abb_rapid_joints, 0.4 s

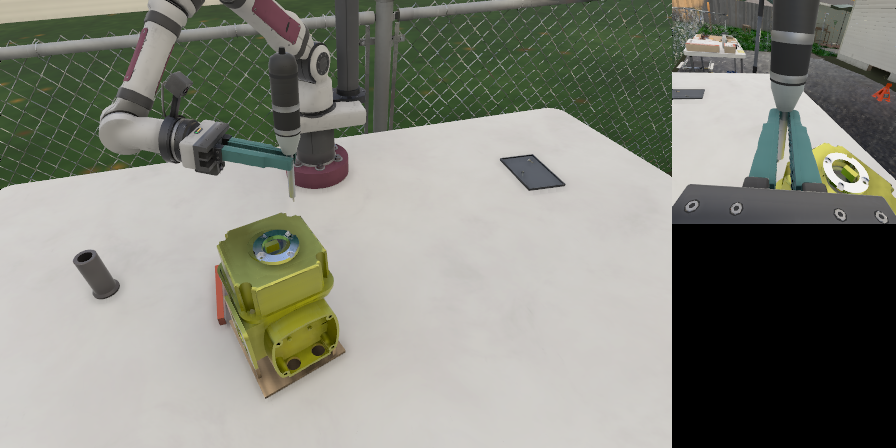R joints 47 41 94 21 125 -6, 391 -101 281, 37 92 -15, 93 -37 5, 9. Camera 866 -125 561, -74 15 -65, 22 97 -4
MoveAbsJ [46.9,41.5,93.8,21.3,125.3,-6.2], vmax, fine, tool0;
g_MoveTo 9.5;

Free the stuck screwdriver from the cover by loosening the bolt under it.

MoveAbsJ [47.0,41.5,93.8,21.3,125.4,-6.3], vmax, fine, tool0;
g_MoveTo 0.0;
